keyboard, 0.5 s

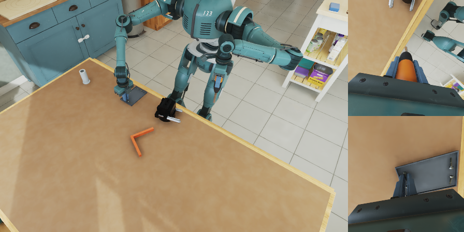R -294 1001 966, -5 100 4, 63 0 78, 7. L 214 727 810, 0 100 0, 31 0 95, 35. Base. Camera 1019, 0 77 64, 100 0 0

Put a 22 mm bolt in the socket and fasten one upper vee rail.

R> f1 L> x10
